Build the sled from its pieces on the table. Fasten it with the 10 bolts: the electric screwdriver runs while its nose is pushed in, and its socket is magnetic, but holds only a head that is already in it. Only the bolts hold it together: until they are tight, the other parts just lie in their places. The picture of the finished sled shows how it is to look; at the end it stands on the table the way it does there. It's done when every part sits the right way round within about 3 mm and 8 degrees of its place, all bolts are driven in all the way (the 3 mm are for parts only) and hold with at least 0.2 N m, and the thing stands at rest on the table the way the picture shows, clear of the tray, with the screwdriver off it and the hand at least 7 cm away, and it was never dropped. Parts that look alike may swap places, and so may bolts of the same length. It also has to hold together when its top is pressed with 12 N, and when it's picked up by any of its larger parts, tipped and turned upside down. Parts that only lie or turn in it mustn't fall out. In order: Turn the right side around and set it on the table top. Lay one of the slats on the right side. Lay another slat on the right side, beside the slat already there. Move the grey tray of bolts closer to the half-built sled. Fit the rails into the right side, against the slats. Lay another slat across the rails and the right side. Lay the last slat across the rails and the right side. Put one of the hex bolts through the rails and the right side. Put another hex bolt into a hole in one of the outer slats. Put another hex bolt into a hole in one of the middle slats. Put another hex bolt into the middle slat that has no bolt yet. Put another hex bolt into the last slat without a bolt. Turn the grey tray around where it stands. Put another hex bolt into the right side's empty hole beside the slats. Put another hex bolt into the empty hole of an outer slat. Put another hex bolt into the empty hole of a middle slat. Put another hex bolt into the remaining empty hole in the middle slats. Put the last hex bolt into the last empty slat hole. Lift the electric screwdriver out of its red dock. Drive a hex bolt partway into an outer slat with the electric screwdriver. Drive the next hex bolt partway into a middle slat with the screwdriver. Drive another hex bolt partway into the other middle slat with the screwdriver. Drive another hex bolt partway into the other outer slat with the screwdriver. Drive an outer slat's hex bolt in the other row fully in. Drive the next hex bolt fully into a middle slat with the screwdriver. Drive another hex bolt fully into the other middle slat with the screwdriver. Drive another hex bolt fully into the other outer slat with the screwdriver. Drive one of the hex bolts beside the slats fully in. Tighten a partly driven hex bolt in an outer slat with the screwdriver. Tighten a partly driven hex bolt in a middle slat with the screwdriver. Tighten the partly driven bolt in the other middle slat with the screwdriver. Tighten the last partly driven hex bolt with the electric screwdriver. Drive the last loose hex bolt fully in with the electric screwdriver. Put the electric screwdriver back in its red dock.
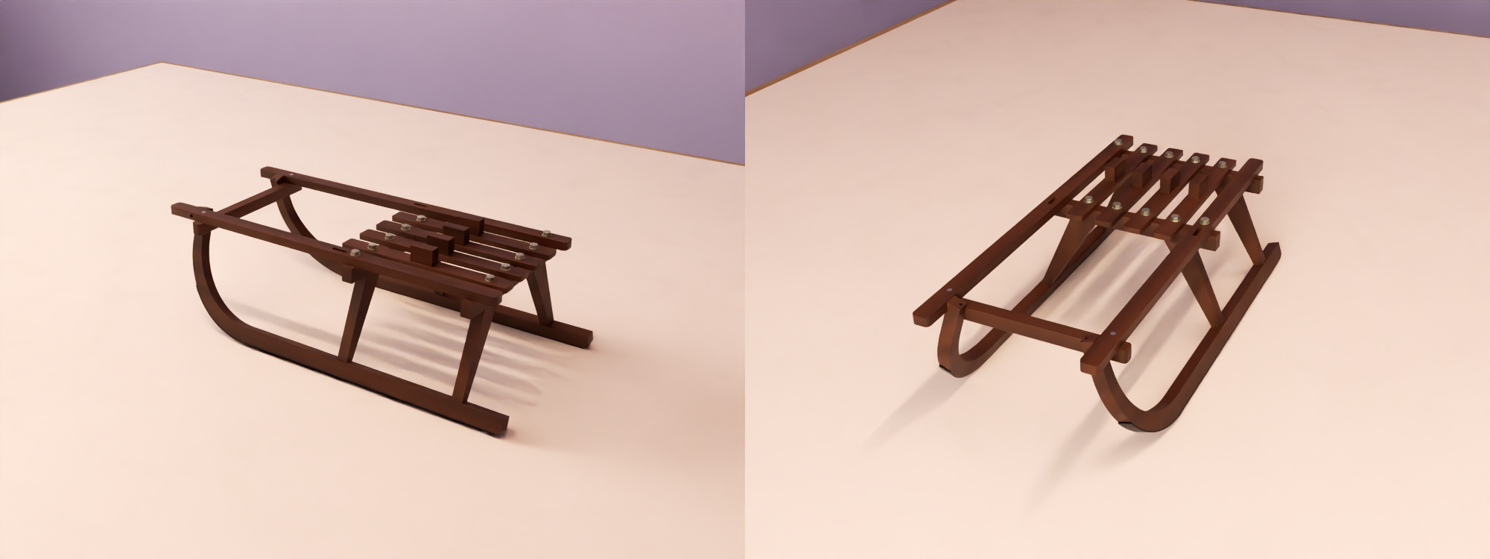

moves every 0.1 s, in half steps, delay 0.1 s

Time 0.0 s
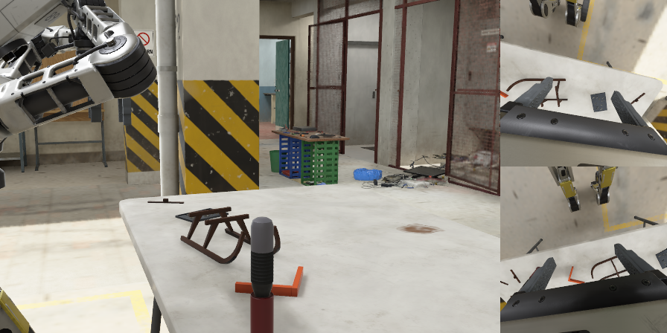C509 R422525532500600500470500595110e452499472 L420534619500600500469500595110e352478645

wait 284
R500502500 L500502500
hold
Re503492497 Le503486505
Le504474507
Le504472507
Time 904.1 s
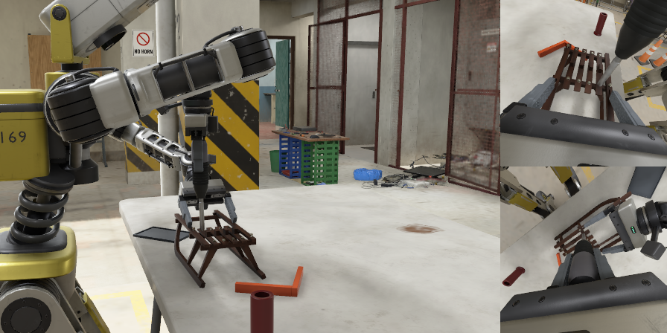C509 R475556557502600500504500600037e503494490 L482591565529552420406500466103e408537644

hold
hold
hold
hold
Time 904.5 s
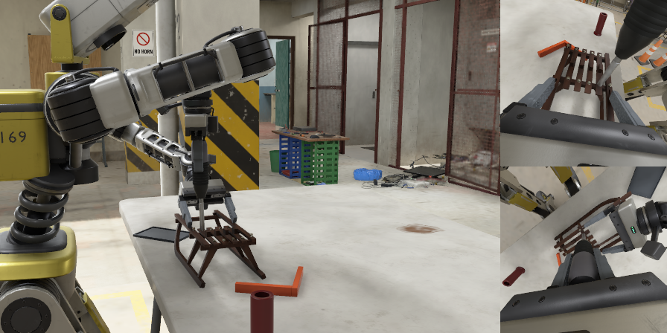C509 R475556557502600500504500600037e503494490 L482591565529552420406500466103e408537644

hold
hold
hold
hold
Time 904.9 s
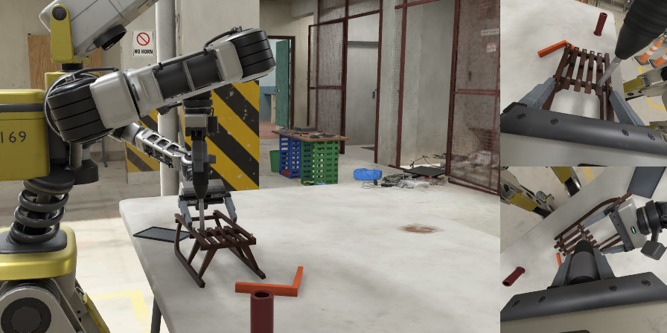C509 R475556557502600500504500600037e503494490 L482591565529552420406500466103e408537644

hold
hold
R502506500
R502508500
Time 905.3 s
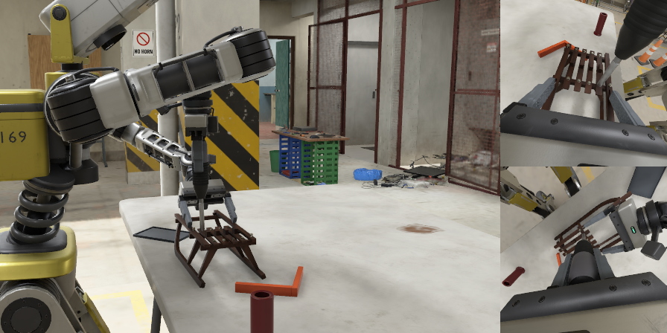C509 R475556557502600500504500600037e503494490 L482591565529552420406500466103e408537644

R501510502
hold
hold
hold
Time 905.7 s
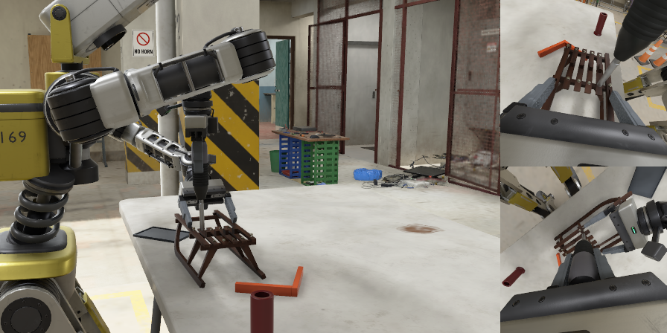C509 R475557557502600500504500600037e503494491 L482591565529552420406500466103e408537644

hold
R502508500
hold
hold
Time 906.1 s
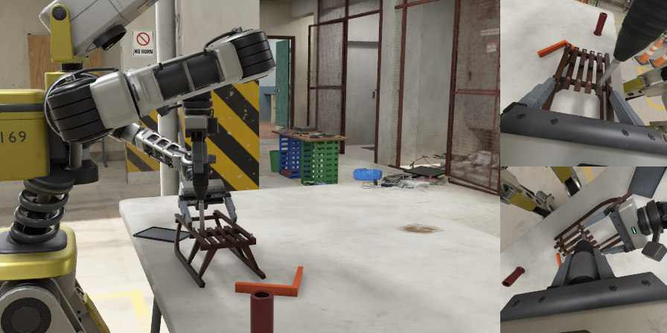C509 R475557557502600500504500600037e503494491 L482591565529552420406500466103e408537644

hold
hold
hold
R500508500
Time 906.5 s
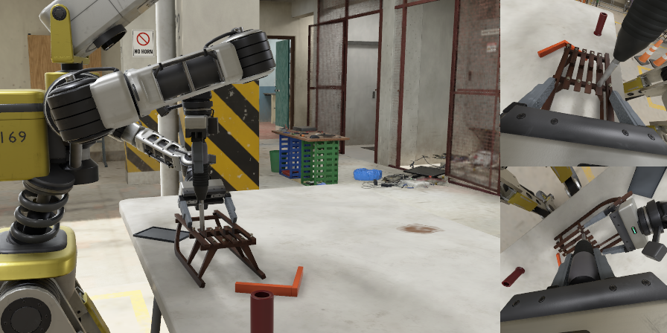C509 R475557557502600500503500600037e503494491 L482591565529552420406500466103e408537644

hold
hold
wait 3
R501508502
hold
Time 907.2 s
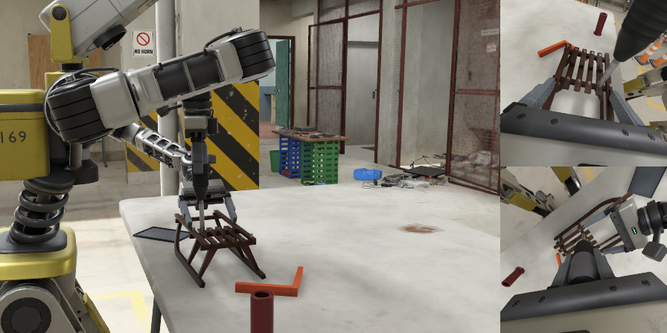C509 R475557557502600500504500600037e503494491 L482591565529552420406500466103e408537644

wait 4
R500510500
hold
hold
R502510500
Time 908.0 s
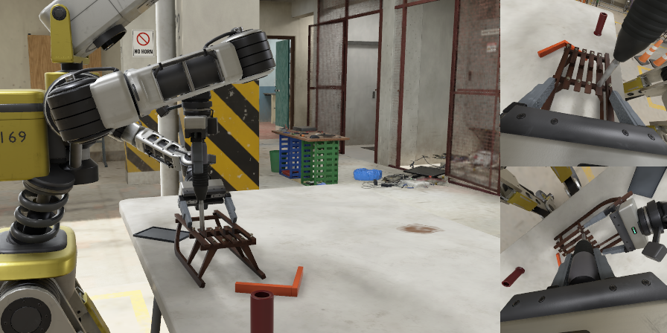C509 R475557557502600500504500600037e503494491 L482591565529552420406500466103e408537644

hold
hold
hold
hold
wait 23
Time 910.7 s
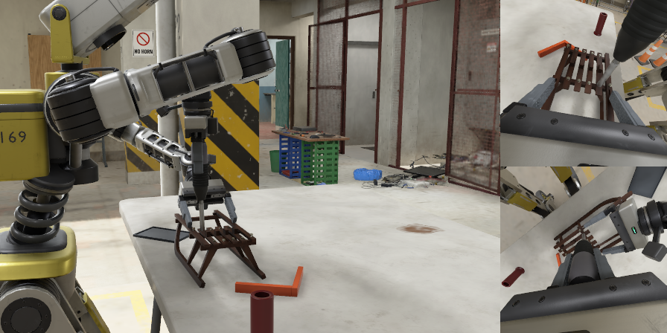C509 R475557557502600500504500600037e503494491 L482591565529552420406500466103e408537644

hold
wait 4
R502500500
R502488500
R502480500
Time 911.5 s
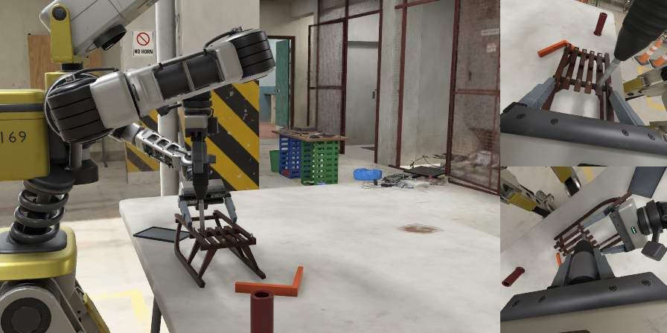C509 R475556557502600500504500600037e503494491 L482591565529552420406500466103e408537644

R500476500
R492476498e495482497
R483482494500500502500
R479492493501500504500
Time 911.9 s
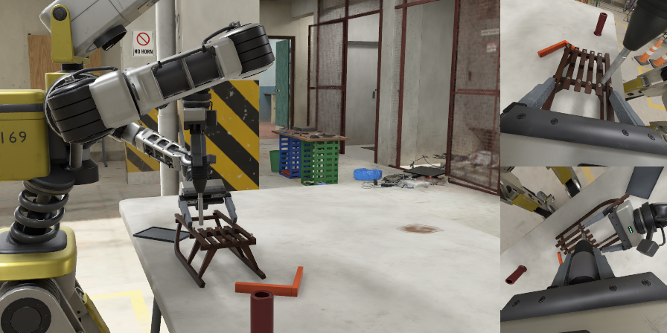C509 R473552556502600500504500600037e502491490 L482591565529552420406500466103e408537644

R483502494
R491504496500500502500
hold
hold
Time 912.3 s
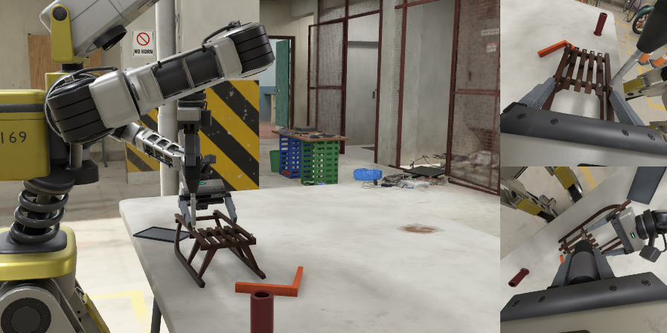C509 R471553555500600500504500600037e502492490 L482591565529552420406500466103e408537644

R500498500
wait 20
R500500500
R500502500
R500502500499500498500
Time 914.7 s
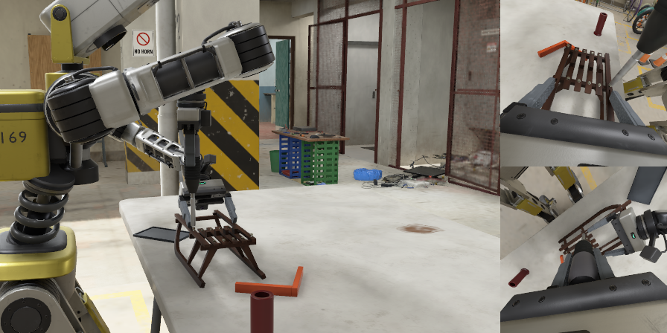C509 R471553555500600500504500600037e502492490 L482591565529552420406500466103e408537644

R500502500
R500502500
R500502500
R500504500
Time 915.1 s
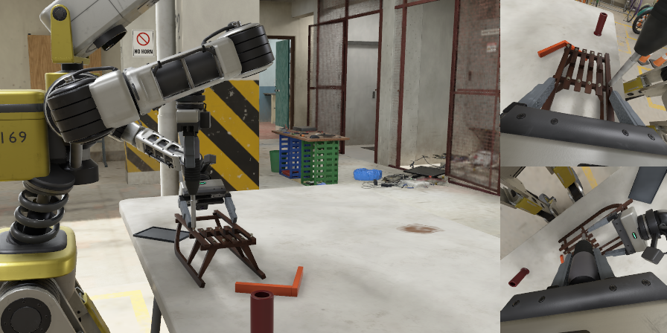C509 R471554555501600500504500600037e502492490 L482591565529552420406500466103e408537644

R500504500
R502506500500500502500
R502508499
R500510498500500500500
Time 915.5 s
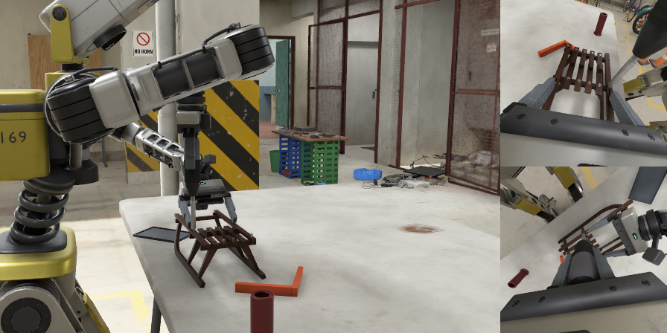C509 R471555555500600500504500600037e502492490 L482591565529552420406500466103e408537644

R500510500
R500510500
hold
hold
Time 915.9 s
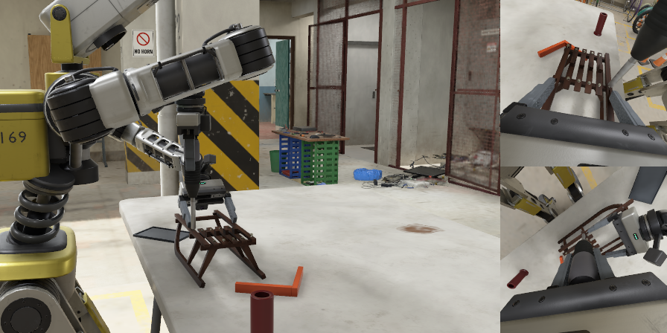C509 R471556555501600500504500600037e502493490 L482591565529552420406500466103e408537644

hold
hold
hold
hold
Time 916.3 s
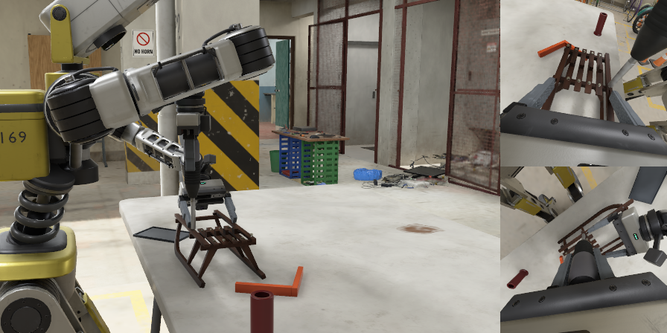C509 R471556555501600500504500600037e502493490 L482591565529552420406500466103e408537644

hold
hold
hold
hold
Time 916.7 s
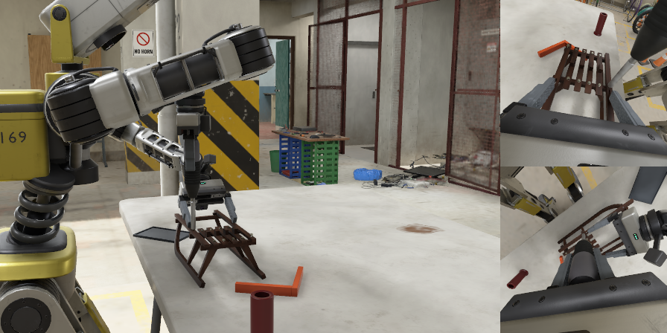C509 R471556555501600500504500600037e502493490 L482591565529552420406500466103e408537644

hold
hold
hold
hold
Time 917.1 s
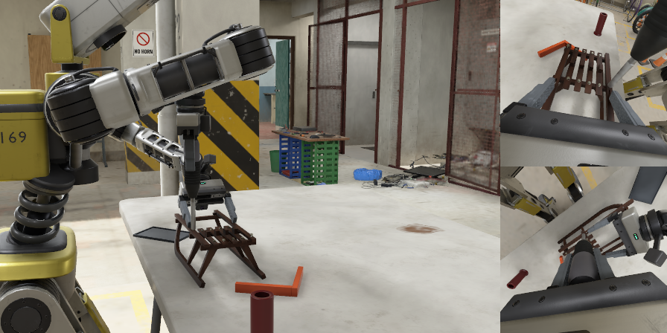C509 R471556555501600500504500600037e502493490 L482591565529552420406500466103e408537644

hold
hold
hold
hold
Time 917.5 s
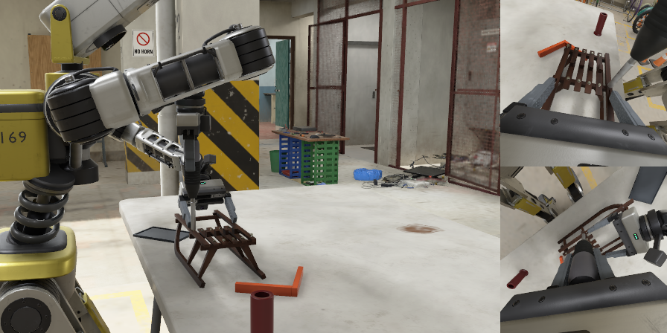C509 R471556555501600500504500600037e502493490 L482591565529552420406500466103e408537644

hold
hold
hold
hold
